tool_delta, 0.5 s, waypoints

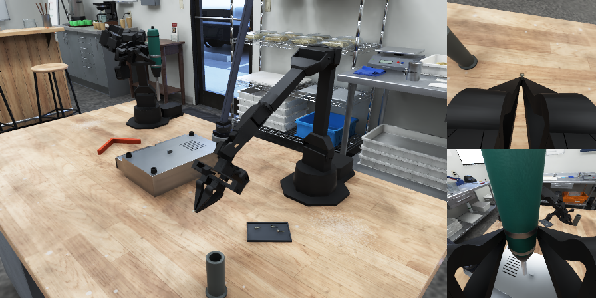R -225 205 1140, 86 33 -40, -42 0 -91, 37. L -69 480 708, -50 74 -45, -71 -6 70, 2. Camera 587, -1 41 91, 100 2 0

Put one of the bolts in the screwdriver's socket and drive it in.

R504498499500500500490 L551593488473529521498
